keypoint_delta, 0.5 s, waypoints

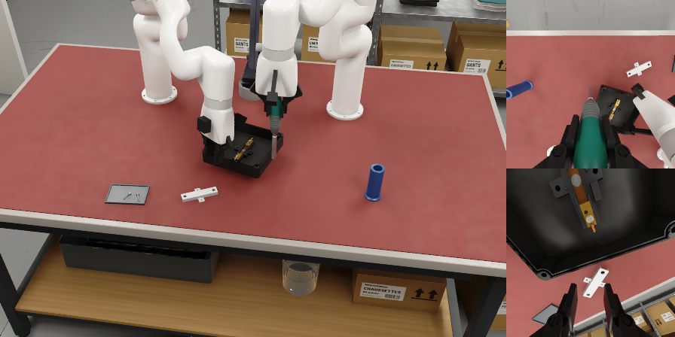R -111 1000 1257, -10 98 -16, 69 -5 -73, 36. L 58 809 1205, -1 100 0, -99 -1 15, 30. Camera 1869, 0 64 76, 100 0 0

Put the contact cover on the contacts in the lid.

R444531419543502551502508526 L504498495531500497472500506
